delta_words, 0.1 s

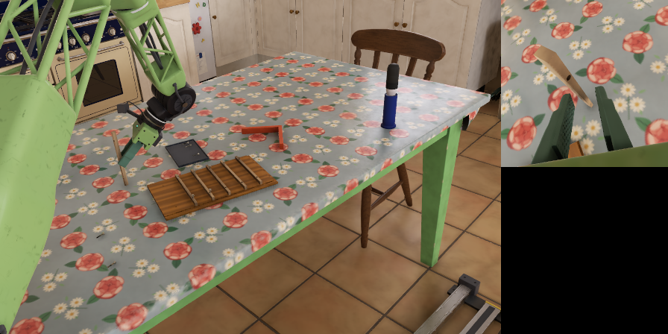R -392 562 1046, -68 71 -16, -22 1 98, 30. Base. Camera 633, -4 50 87, 100 7 0

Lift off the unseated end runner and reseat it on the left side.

R right 0 ccw 10 B500500500
